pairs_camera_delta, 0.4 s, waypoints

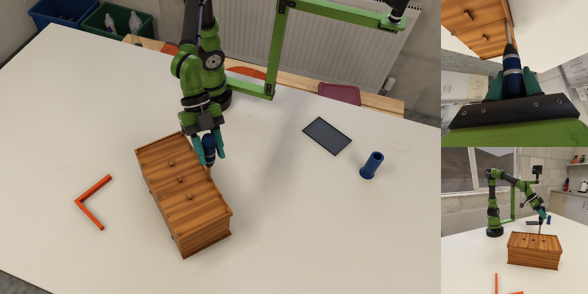R -22 22 872, 24 91 32, 91 -33 24, 38. Camera 1014, 1 -58 -82

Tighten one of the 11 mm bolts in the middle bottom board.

position x=+0 y=+1 z=+2 rotation rx=+0.1 ry=+0.2 rz=-0.1 grip=-10
